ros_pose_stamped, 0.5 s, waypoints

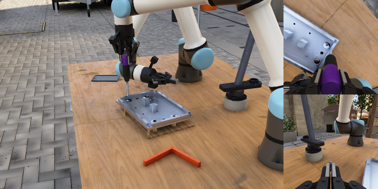R 255 -116 873, -70 71 -6, 71 70 0, 2. L 458 -142 993, -1 -2 -100, 71 -71 0, 31. Camera 708 1235 1393, -21 -90 -38, -97 24 -4
right_pose: {position: {x: 0.2555, y: -0.1155, z: 0.8730}, orientation: {x: -0.279, y: -0.673, z: -0.264, w: 0.632}}
right_gripper: {position: 0.0017}
left_pose: {position: {x: 0.4585, y: -0.1418, z: 0.9933}, orientation: {x: 0.924, y: 0.382, z: -0.009, w: 0.006}}
left_gripper: {position: 0.0312}

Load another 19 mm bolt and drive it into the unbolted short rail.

right_pose: {position: {x: 0.2555, y: -0.1157, z: 0.8727}, orientation: {x: -0.279, y: -0.673, z: -0.264, w: 0.632}}
right_gripper: {position: 0.0000}
left_pose: {position: {x: 0.4525, y: -0.1403, z: 1.0003}, orientation: {x: 0.924, y: 0.382, z: -0.010, w: 0.006}}
left_gripper: {position: 0.0000}
